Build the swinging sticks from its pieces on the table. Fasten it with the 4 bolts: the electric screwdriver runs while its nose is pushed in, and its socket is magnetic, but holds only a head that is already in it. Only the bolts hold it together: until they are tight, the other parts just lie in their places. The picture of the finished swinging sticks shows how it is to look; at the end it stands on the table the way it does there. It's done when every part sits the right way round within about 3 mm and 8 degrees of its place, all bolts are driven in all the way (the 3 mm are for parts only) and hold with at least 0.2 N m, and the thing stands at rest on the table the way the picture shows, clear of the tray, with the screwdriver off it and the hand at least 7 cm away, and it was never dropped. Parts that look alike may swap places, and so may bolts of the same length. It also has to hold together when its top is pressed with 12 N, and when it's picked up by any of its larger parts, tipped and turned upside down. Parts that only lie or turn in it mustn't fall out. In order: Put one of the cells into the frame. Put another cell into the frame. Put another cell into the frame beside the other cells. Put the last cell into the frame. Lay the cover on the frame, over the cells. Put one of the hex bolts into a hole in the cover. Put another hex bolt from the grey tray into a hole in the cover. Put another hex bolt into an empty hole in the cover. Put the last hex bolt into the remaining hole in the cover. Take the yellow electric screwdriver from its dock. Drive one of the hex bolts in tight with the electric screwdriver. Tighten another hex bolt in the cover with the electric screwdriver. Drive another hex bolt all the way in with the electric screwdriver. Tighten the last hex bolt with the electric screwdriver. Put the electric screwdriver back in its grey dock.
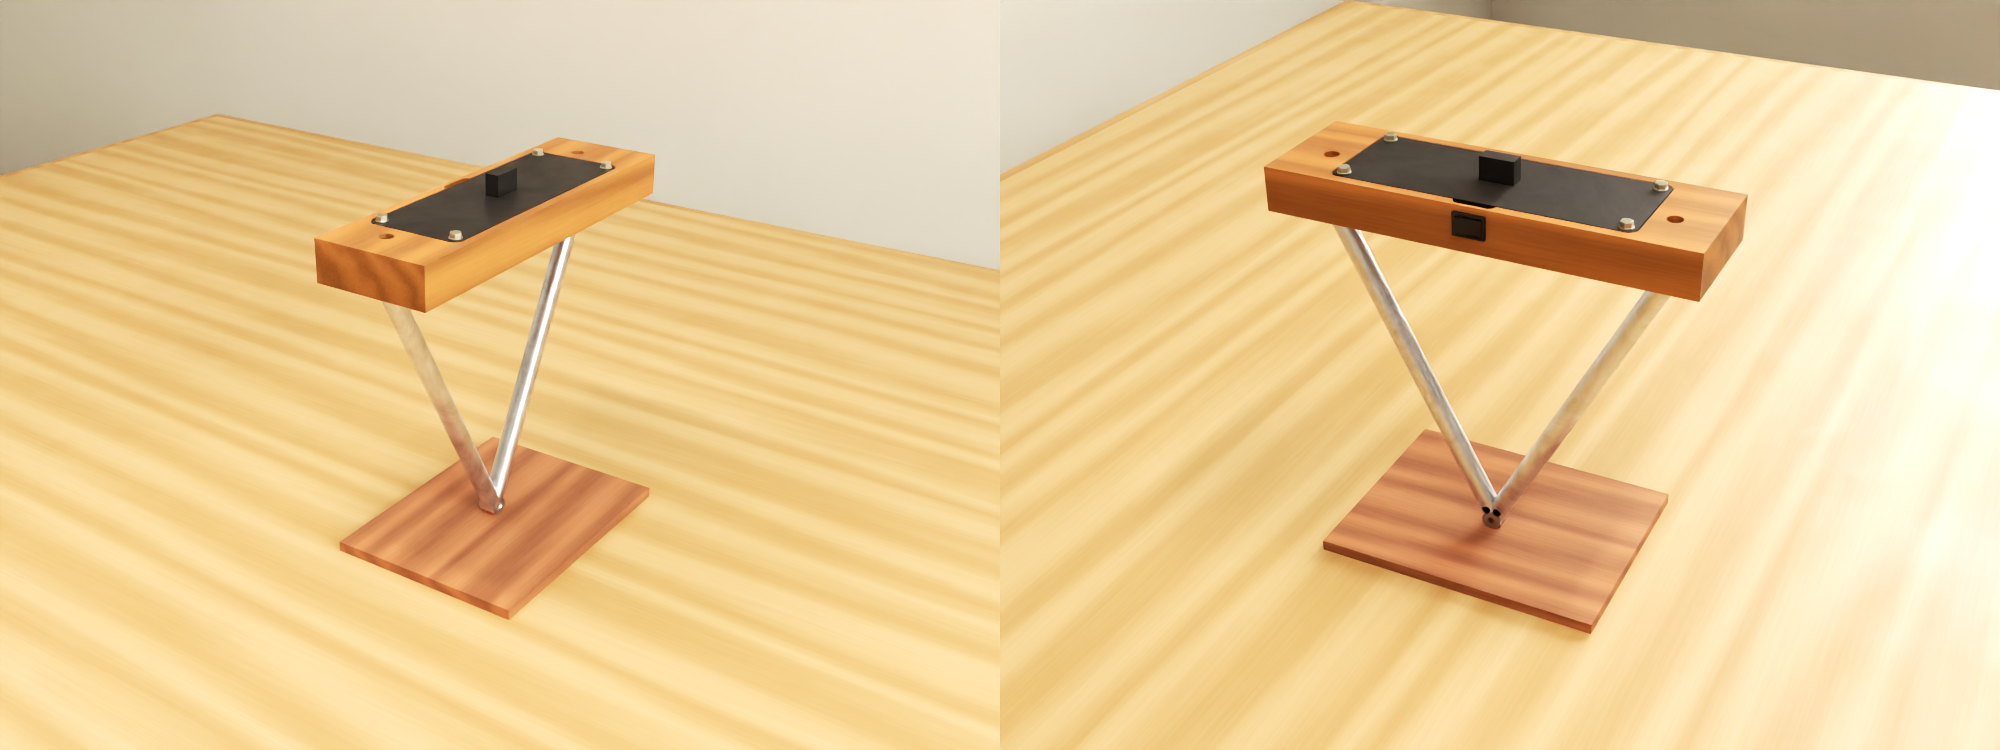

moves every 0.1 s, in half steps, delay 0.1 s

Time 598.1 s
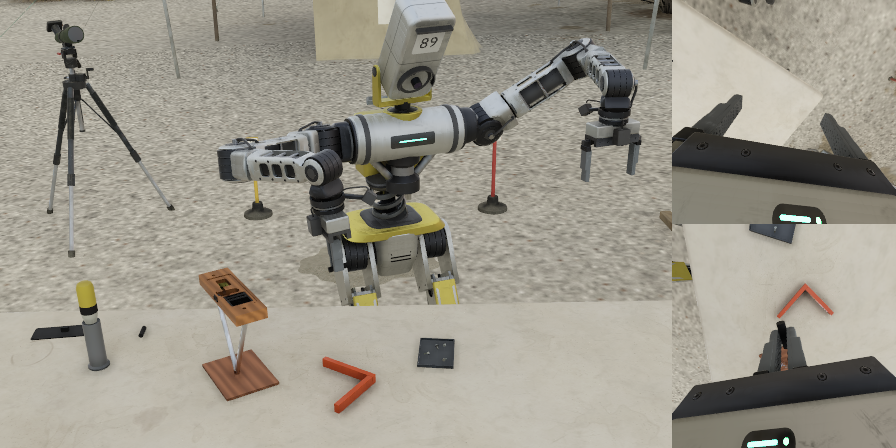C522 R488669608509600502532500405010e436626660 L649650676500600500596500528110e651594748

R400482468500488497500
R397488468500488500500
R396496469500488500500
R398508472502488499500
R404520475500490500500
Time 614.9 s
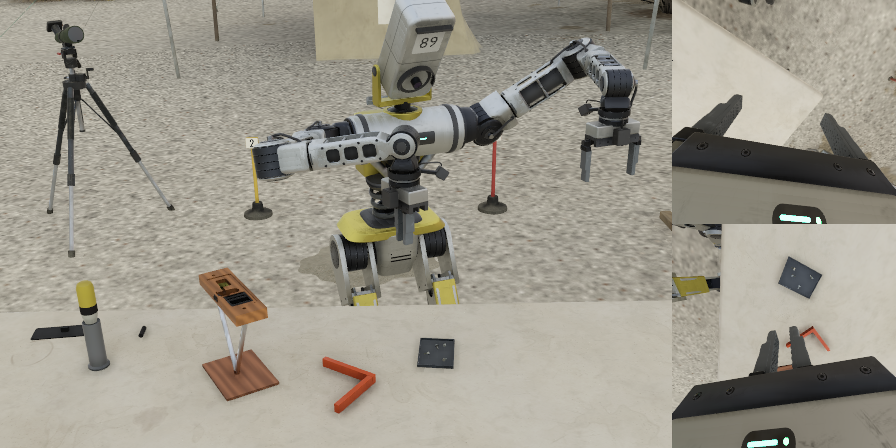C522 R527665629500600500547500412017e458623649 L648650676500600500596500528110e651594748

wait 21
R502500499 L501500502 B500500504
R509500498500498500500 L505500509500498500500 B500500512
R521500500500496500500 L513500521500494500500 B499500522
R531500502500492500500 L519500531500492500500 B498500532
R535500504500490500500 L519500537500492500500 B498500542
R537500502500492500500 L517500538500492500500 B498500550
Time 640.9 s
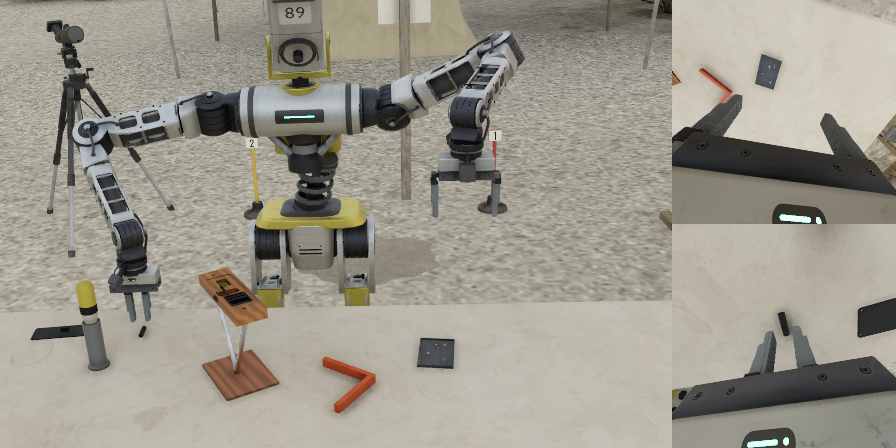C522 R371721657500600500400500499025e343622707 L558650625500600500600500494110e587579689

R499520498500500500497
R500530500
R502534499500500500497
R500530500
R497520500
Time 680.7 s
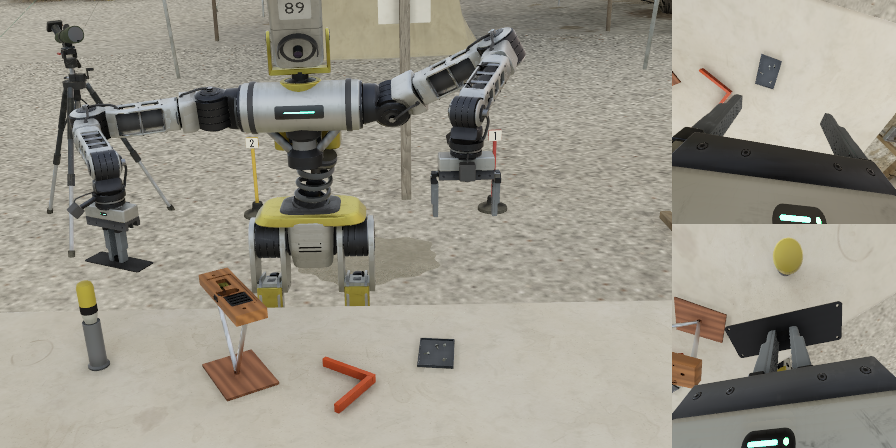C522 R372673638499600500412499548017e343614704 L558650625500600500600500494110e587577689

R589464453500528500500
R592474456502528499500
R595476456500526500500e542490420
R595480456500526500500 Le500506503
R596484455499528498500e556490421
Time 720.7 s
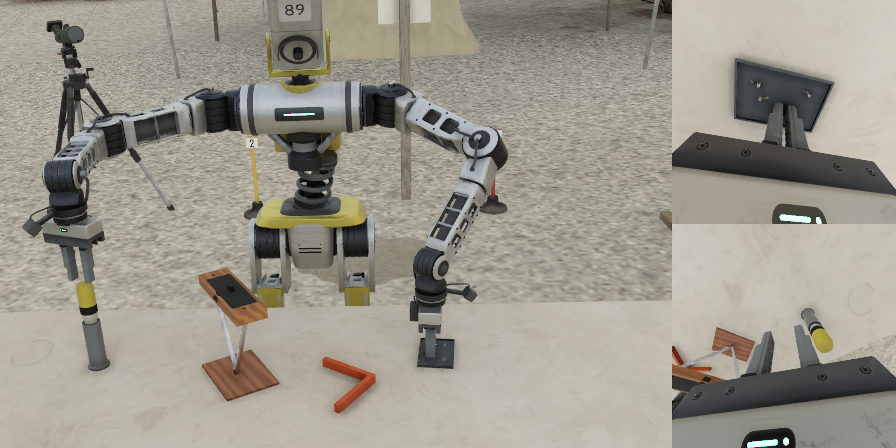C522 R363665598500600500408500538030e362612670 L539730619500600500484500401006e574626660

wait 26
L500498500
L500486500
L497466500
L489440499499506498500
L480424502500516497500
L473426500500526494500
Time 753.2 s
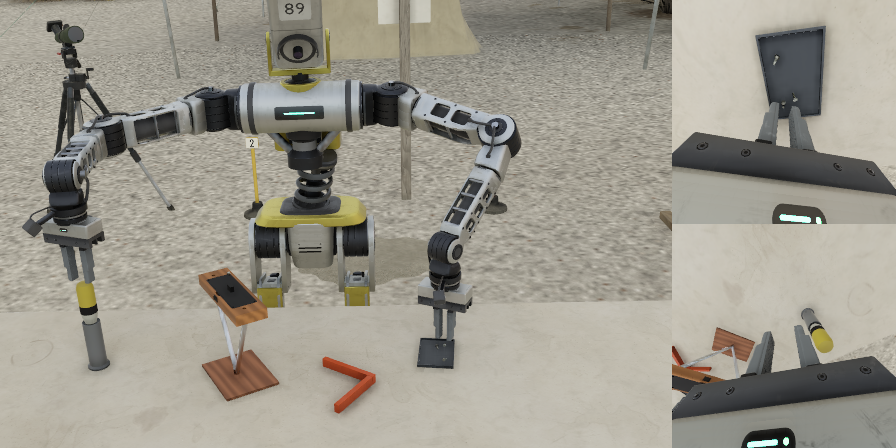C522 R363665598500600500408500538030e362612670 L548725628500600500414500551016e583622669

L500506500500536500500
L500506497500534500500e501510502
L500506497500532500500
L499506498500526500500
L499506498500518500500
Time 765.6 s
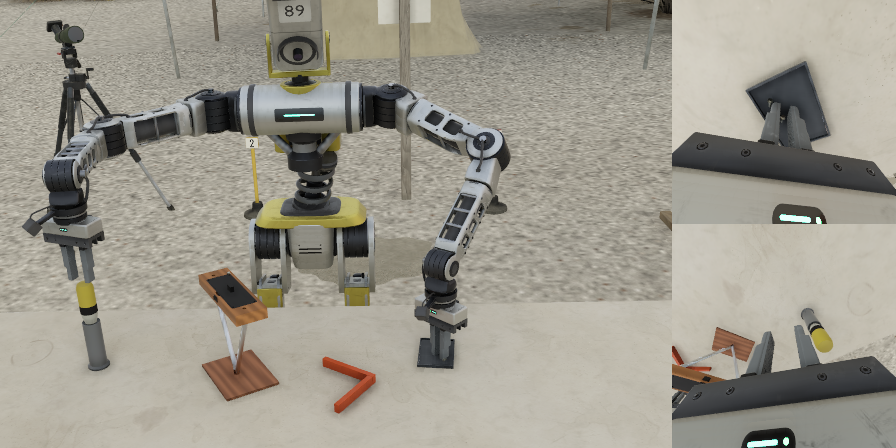C522 R363665598500600500408500538030e362613670 L544730618500600500432500573012e576628663

hold
L501500502500500500503
hold
L500500500500500500497
hold
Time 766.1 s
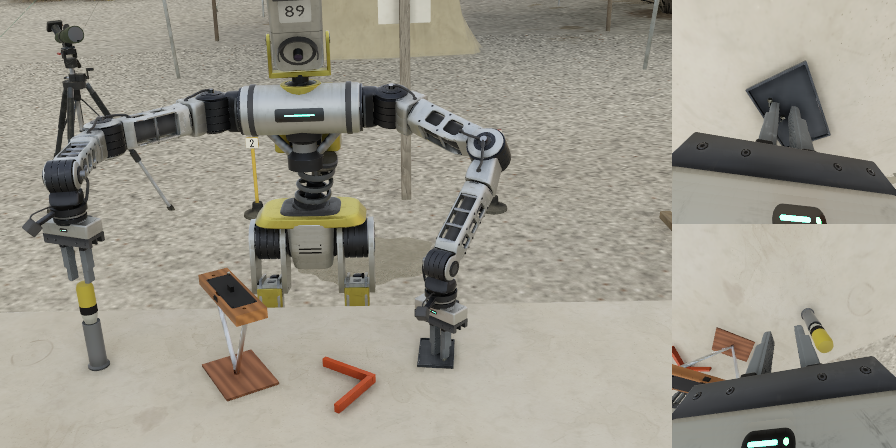C522 R363665598500600500408500538030e362613670 L545730618500600500432500573015e577628663

hold
L500500500500500500497
hold
L500500500500500500497
hold
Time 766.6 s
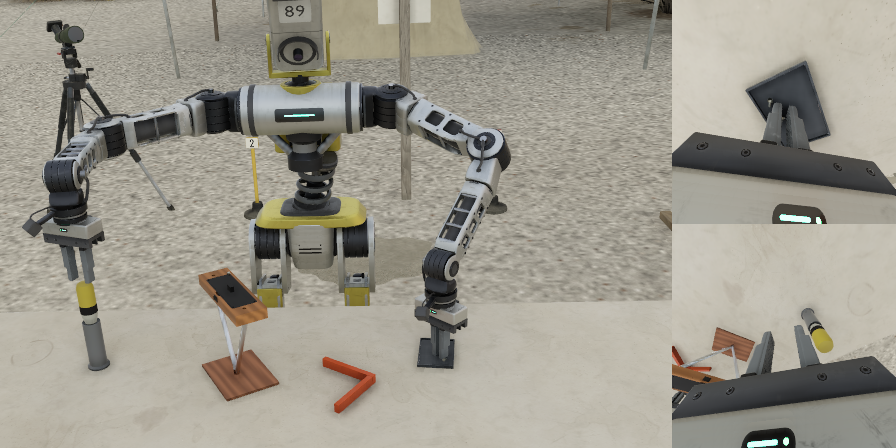C522 R363665598500600500408500538030e362613670 L545730618500600500432500573009e576628663

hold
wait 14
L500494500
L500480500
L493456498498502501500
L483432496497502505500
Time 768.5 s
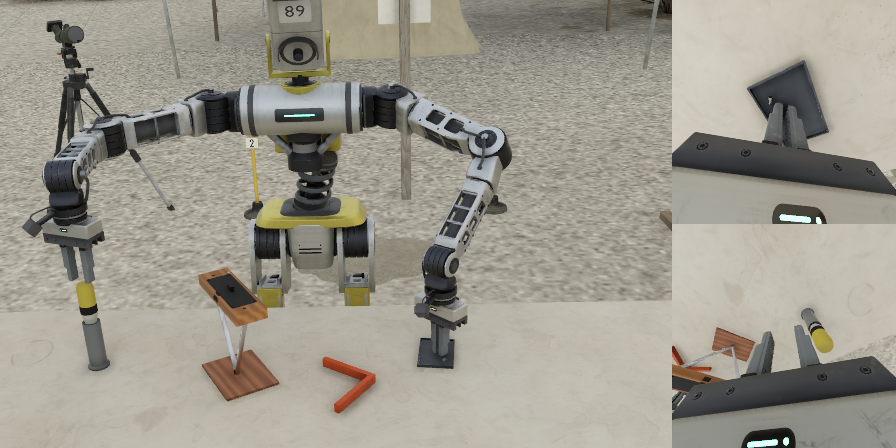C522 R363665598500600500408500538030e362613670 L544727618500600499432500574006e577627663

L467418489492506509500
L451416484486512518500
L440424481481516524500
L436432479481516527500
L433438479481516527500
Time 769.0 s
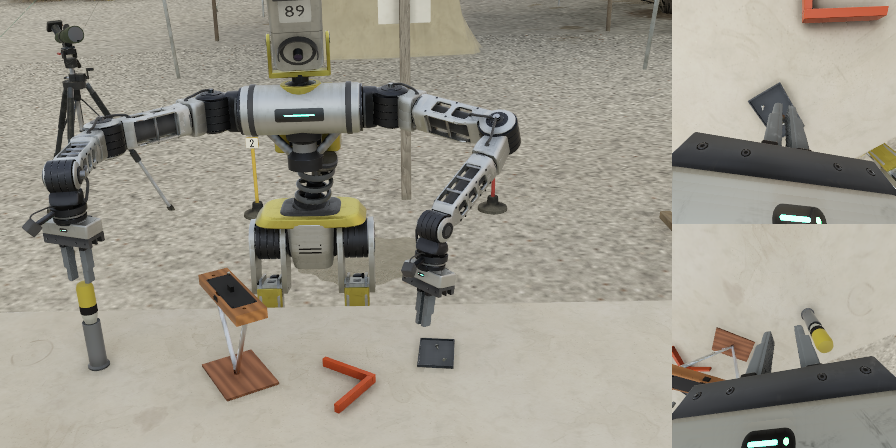C522 R363665598500600500408500538030e362613670 L533706614485598488440500580007e583619668

L432442480481518530500e507488508
L429446480481518530500
L428448478483516529500
L426454480484516530500
L423454480485518532500
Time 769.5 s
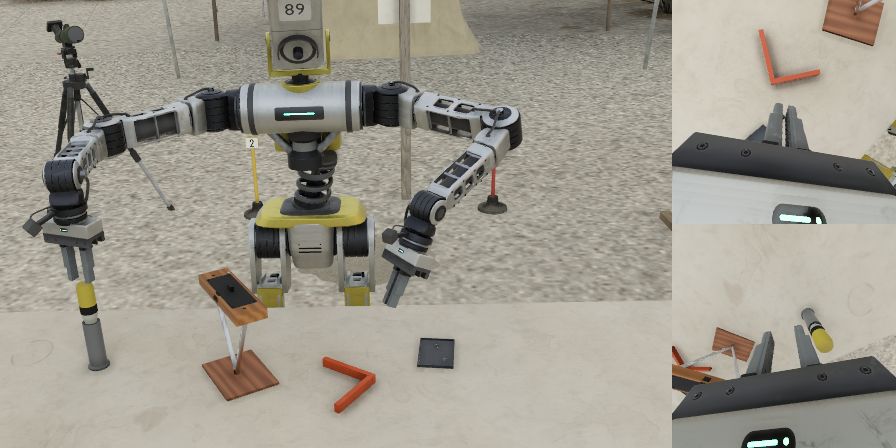C522 R363665598500600500407500538030e362612670 L512690608454586476454500589006e584617669

L422456481487518533500
L419458481488516532500
L419460481488516532500
L419462481488518532500
L419464481489518533500
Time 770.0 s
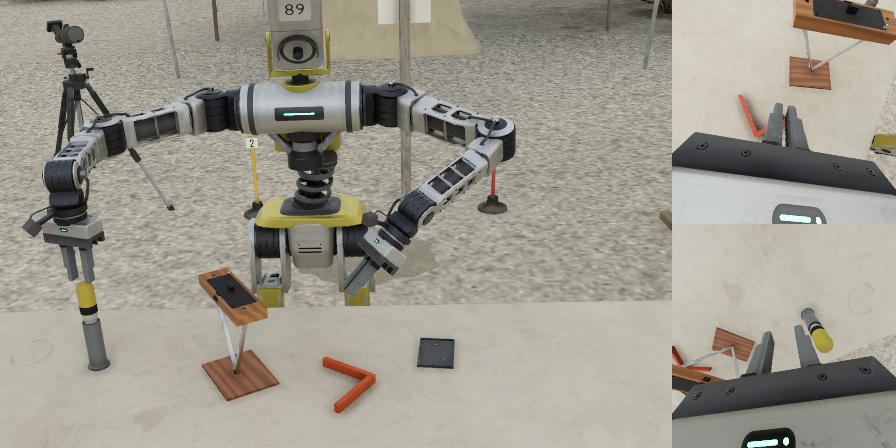C522 R363665598500600500408500538030e362612670 L493679603431568476467500595006e581622666

L418466482491516535500
L416470483492516534500
L416474486492516534500
L415478485492516534500
L410482483495516534500
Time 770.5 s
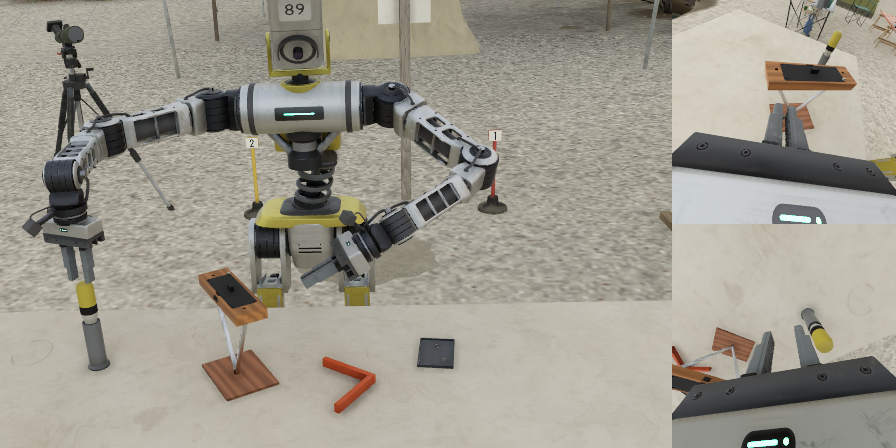C522 R363665598500600500408500538030e362612670 L471671598410542484482500598006e570635660

L409490481495514528500
L415502485497510518500
L431512489499504511500e435520480
L457518493
L479516494
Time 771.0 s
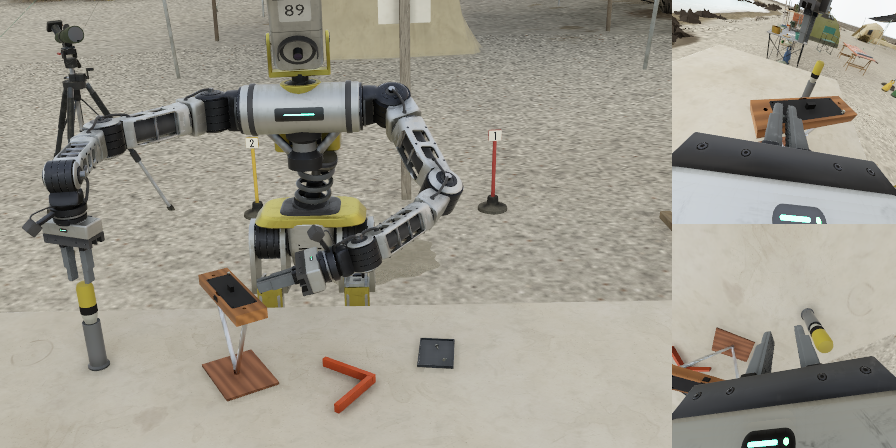C522 R362666598500600500408500538030e362612670 L450672594403524492492500600006e549647654

hold
L498502501
hold
hold
hold
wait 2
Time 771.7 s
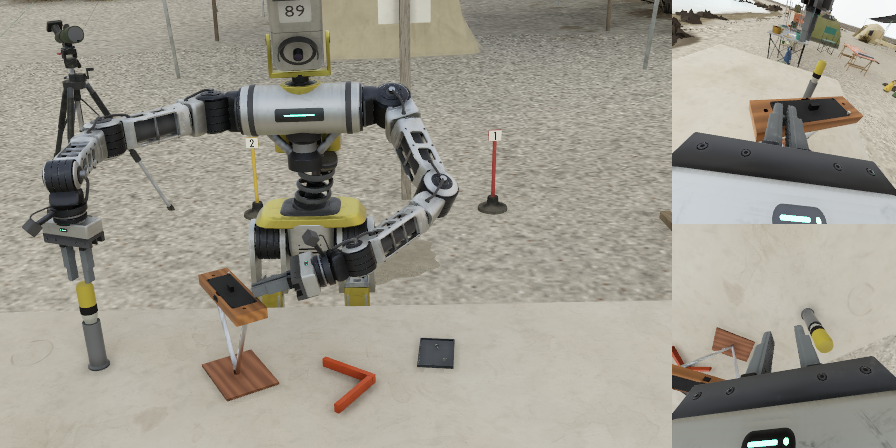C522 R363665598500600500408500538030e362613670 L448673593403524492491500600006e546648653

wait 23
L497502500
L494506502
L494508502
L498508501
L500508500
L500506500
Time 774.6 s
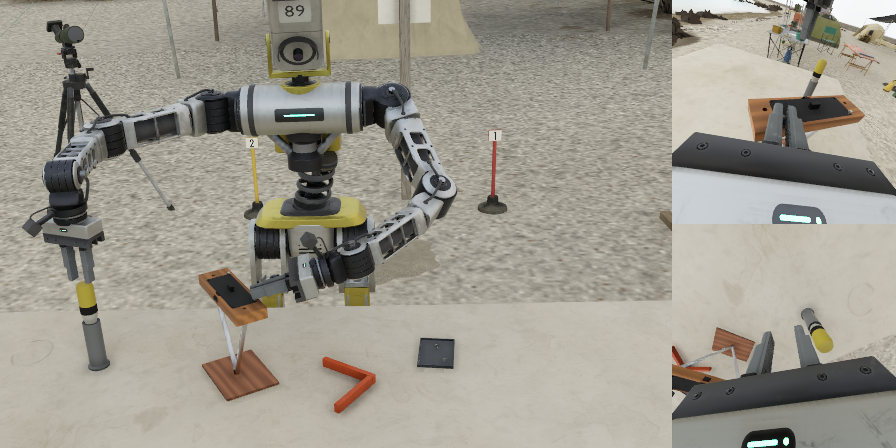C522 R363665598500600500408500538030e362613670 L447674594403524492491500600006e545649654

L500504500
L502504499
hold
L500502500
L500504503
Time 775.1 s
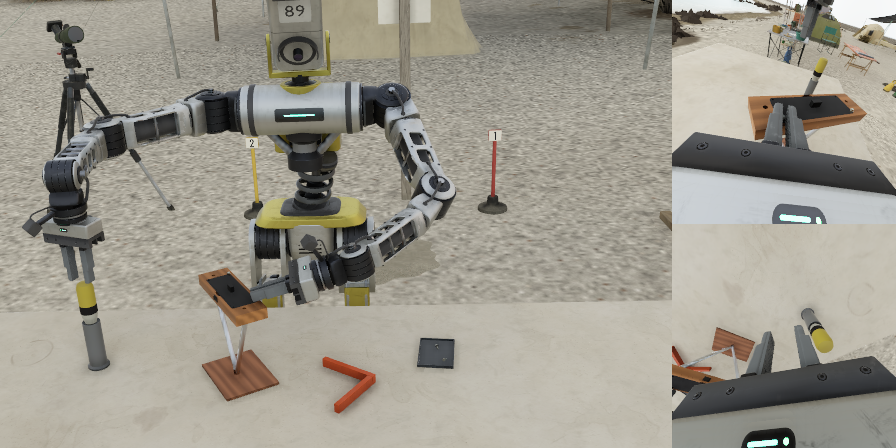C522 R363665598500600500408500538030e362613670 L447675594403524492491500600006e545649654

L498504501
hold
L499502498
L499502498
L500504497
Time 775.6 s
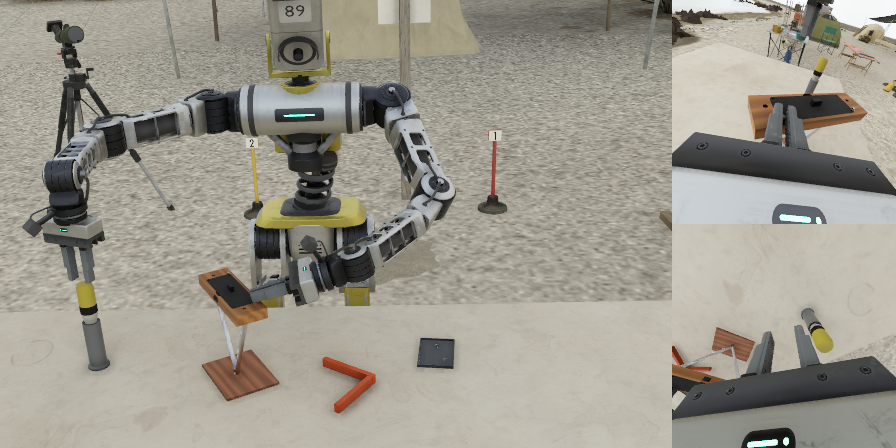C522 R363665598500600500408500538030e362613670 L447676594403524492491500600006e544650654

hold
L500504500
hold
hold
L500506500
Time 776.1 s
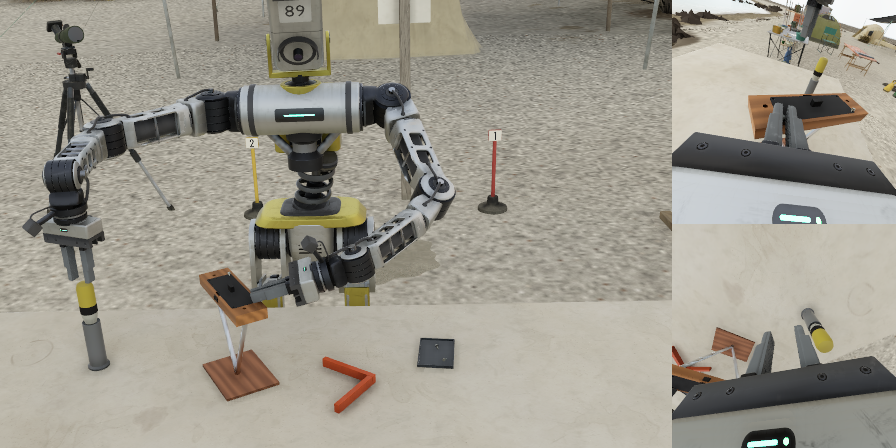C522 R363665598500600500408500538030e362613670 L447676594403523492491500600006e544650654

L500508500
hold
L500500500500500500500
hold
hold
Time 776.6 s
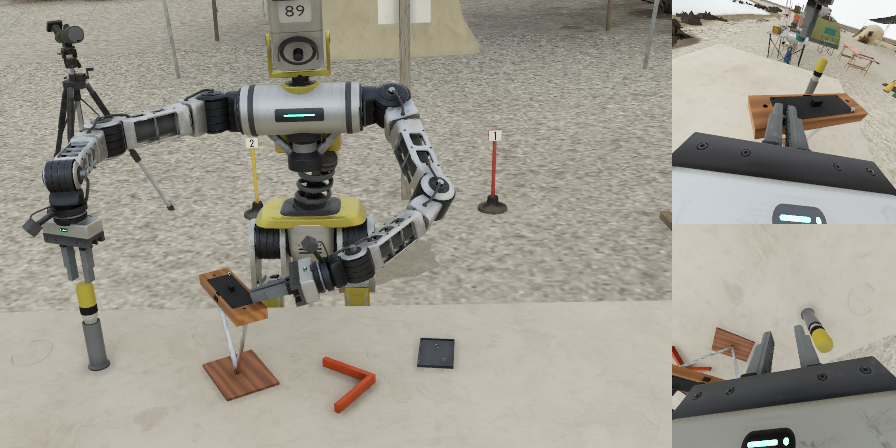C522 R363665598500600500408500538030e362613670 L447676594403523492491500600006e544650654

hold
hold
hold
hold
hold
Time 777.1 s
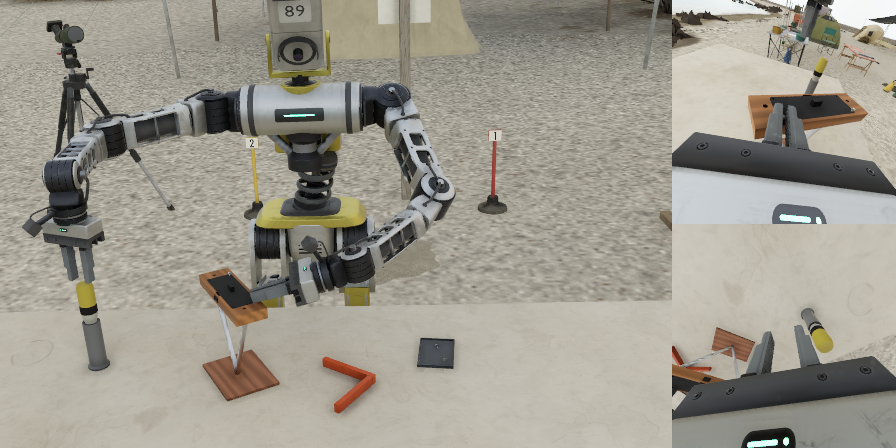C522 R363665598500600500408500538030e362613670 L447676594403523492491500600006e544650654

hold
hold
hold
hold
hold
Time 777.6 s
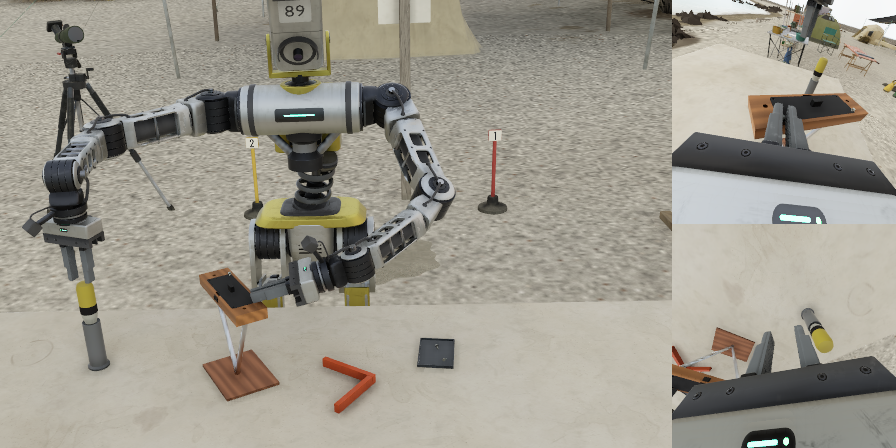C522 R363665598500600500408500538030e362613670 L447676594403523492491500600006e544650654

hold
hold
hold
hold
hold
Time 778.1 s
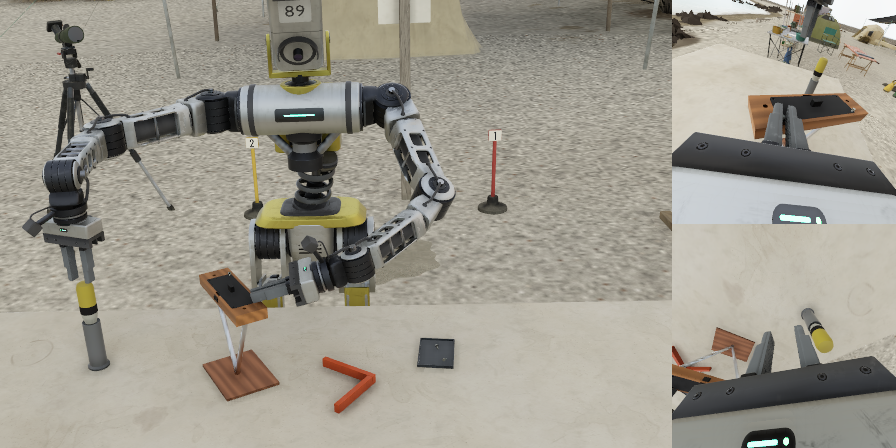C522 R363665598500600500408500538030e362613670 L447676594403523492491500600006e544650654

hold
hold
hold
hold
hold
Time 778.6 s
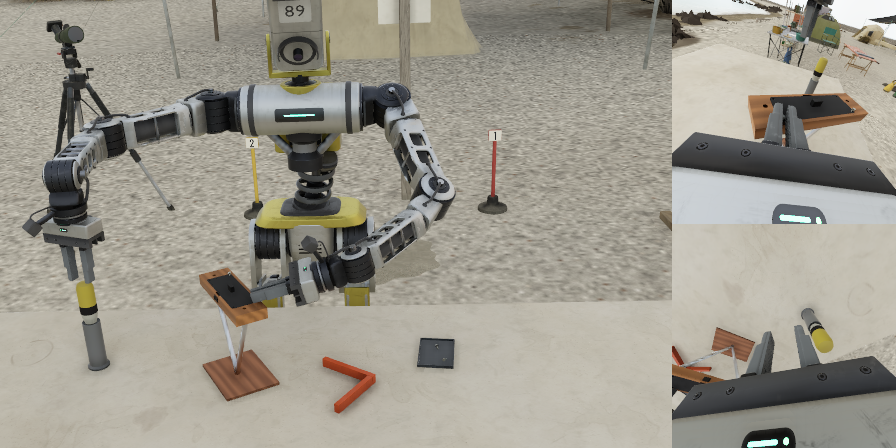C522 R363665598500600500408500538030e362613670 L447676594403523492491500600006e544650654

hold
hold
hold
hold
hold
hold
hold
hold
hold
L500500500500500500507
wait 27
L502498499
L508490501
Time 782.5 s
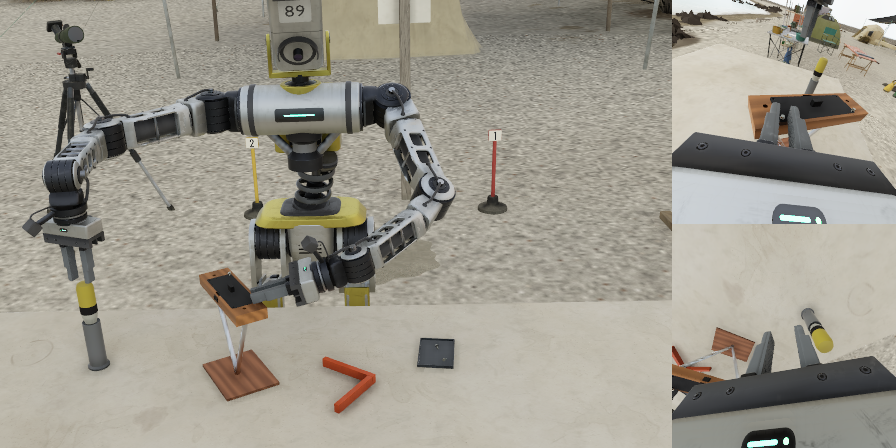C522 R363665598500600500408500538030e362613670 L447676594403523492491500600013e544650654

L521480503500500497500
L548472509500502497500
L570468516500508494500
L582480524499516487500
L580494528500524479500
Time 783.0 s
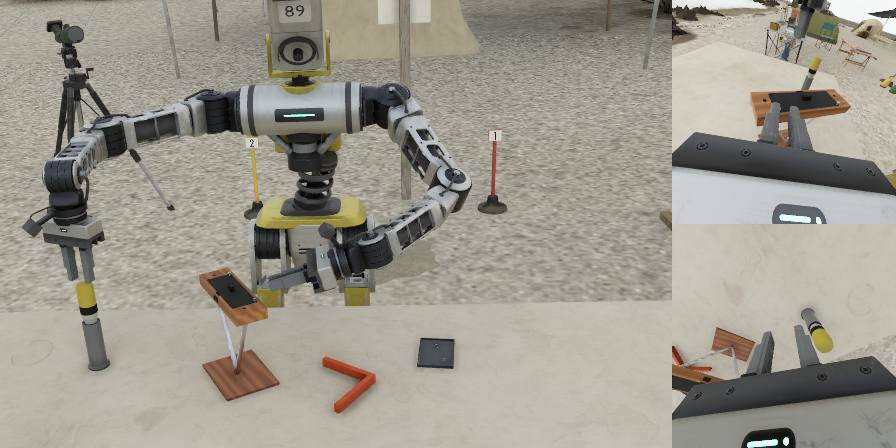C522 R363665598500600500408500538030e362613670 L459670596404527495495500600013e554646655

L573506526500530476500
L566512524497532476500
L559516525497532476500
L558518526494530476500
L557518525493530477500
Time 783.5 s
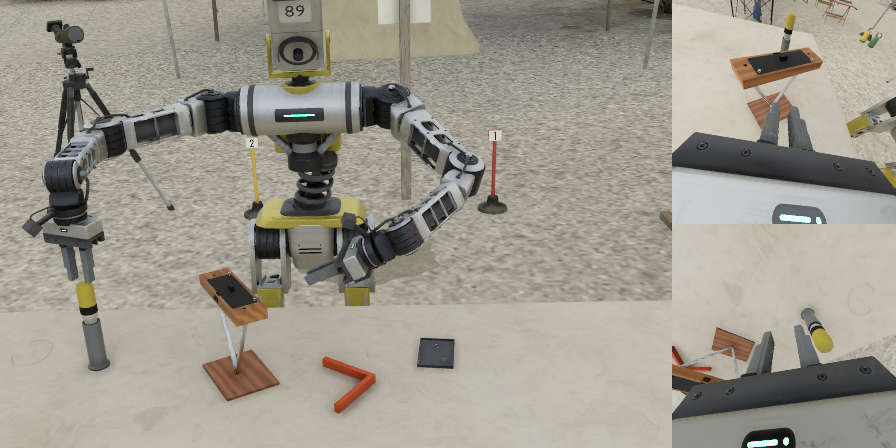C522 R363665598500600500408500538030e362613670 L477672603414547519521500598013e561637655

L557520525493530477504
L558520524492530475500
L560522522490530477500
L560522519489530478497
L560526519487530479500
